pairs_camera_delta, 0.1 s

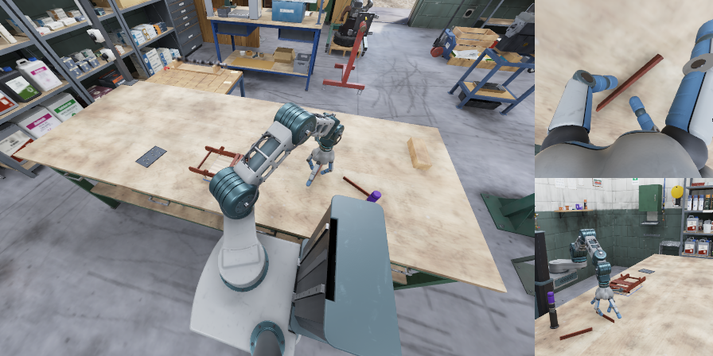R 267 -45 944, 0 59 80, 84 44 -32, 36, tips 0 -27 158, 124 0 138, 0 27 158, -124 0 138. Base. Head -75 54. Camera 778, 0 -59 -81

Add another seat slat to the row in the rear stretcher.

position x=-1 y=+8 z=+7 rotation rx=+0.3 ry=+0.3 rz=+0.9 grip=+1 index index_x=-1 index_y=+0 index_z=+0 middle middle_x=+0 middle_y=+0 middle_z=+0 ring ring_x=+1 ring_y=+0 ring_z=+0 | base forward=+0 left=+0 turn_left=+0.0
